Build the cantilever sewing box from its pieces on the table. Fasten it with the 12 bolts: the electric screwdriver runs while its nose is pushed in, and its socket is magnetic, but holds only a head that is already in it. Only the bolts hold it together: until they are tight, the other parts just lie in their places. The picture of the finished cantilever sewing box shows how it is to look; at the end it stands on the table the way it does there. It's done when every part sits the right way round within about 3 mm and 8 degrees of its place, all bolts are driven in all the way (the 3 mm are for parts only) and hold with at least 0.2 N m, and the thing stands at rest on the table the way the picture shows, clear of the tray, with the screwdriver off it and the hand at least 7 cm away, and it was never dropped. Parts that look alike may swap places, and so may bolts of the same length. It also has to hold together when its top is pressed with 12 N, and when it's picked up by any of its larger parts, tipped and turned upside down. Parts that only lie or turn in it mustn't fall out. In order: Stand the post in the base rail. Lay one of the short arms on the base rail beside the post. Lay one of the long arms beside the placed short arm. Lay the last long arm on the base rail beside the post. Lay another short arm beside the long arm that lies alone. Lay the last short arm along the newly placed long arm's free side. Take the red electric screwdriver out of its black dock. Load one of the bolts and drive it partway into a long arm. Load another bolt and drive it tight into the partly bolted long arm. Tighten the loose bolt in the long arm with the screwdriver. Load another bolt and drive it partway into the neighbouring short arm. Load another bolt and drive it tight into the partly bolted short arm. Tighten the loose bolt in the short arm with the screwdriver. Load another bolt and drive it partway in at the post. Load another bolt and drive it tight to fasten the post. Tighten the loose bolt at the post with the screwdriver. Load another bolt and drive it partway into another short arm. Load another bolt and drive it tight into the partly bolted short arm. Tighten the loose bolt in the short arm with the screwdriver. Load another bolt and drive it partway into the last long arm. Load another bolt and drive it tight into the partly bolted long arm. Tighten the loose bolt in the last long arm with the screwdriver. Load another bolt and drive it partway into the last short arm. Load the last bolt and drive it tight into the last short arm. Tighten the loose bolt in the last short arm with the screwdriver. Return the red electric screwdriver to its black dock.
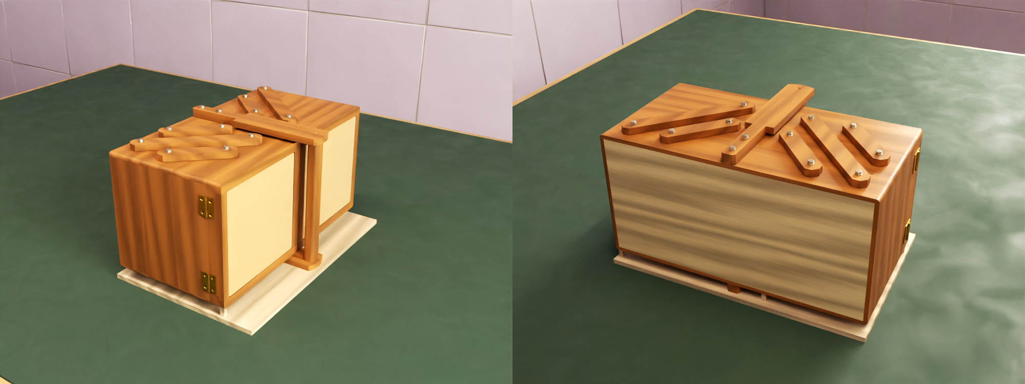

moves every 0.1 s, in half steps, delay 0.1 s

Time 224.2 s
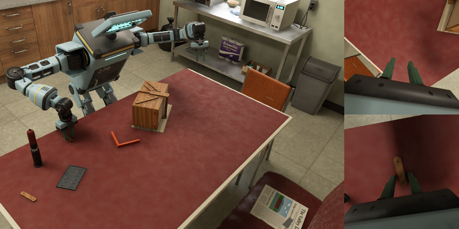C536 R377791576500600500560500580034e309716605 L568722712519597484405522521034e531707782

R497508501
R497508501
R500508500
R500510500
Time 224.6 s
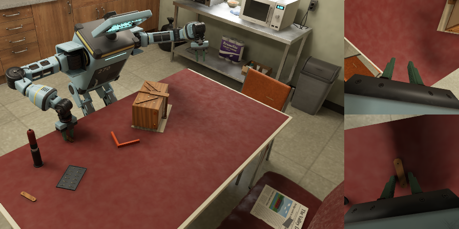C536 R376793577500600500560500580034e308716605 L568722712519597484405522521034e531707782

R500512500
R503512499
R503508499
R500500500
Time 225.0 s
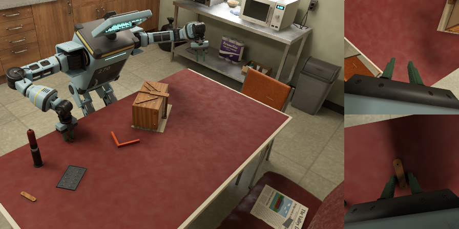C536 R377795576500600500560500580034e309716604 L568722712519597484405522521034e531707782

hold
hold
R500500500
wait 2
R503500499500500500466
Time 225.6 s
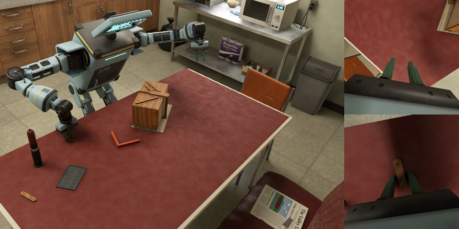C536 R377795576500600500560500580034e309716604 L568722712519597484405522521034e531707782

hold
hold
hold
hold
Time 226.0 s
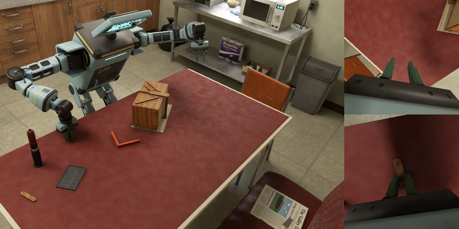C536 R377795576500600500560500580018e309716604 L568722712519597484405522521034e531707782

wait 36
R500492500
R500478500
R505460504500496500500
R514444509500488500500
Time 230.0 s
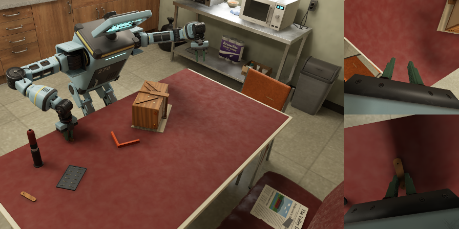C536 R377793576500600500560500580018e309716605 L568722712519597484405522521034e531707782

R531434520499482502500
R553432531499478502500
R565434537500474500500
R568440541500474500500
